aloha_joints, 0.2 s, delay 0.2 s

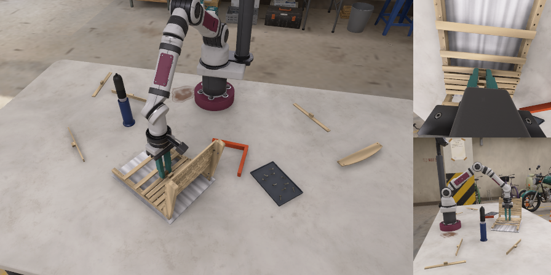R joints 8 48 87 -13 51 96, 463 -64 48, 1 0 -100, -89 46 -1, 17. Camera 993 191 765, -69 -16 -70, -22 98 -1
[0.142, 0.841, 1.512, -0.221, 0.896, 1.668, 0.21]

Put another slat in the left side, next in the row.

[0.142, 0.844, 1.512, -0.220, 0.894, 1.668, 0.40]
